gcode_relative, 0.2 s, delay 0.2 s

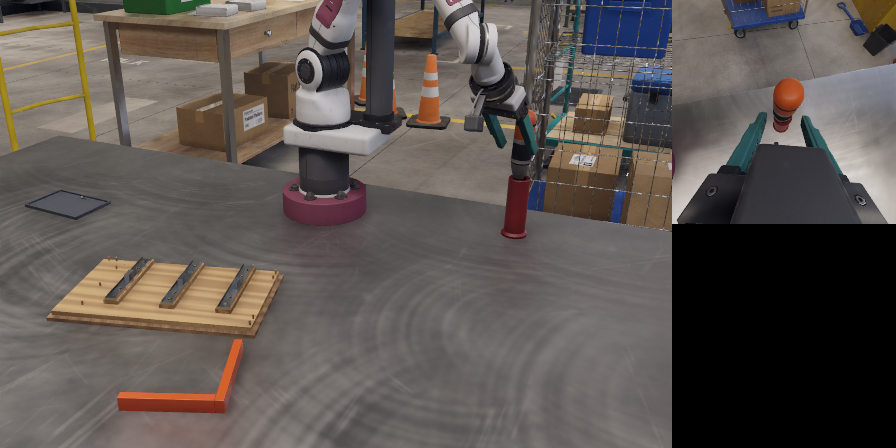R -15 370 942, -58 19 -79, 31 95 1, 50. Camera 1176 582 1318, -82 -39 -41, -42 91 -1

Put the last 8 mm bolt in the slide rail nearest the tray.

G91 G1 X12.9 Y-9.8 Z31.3 A-0.9 B-0.1 C-0.7 S50.4
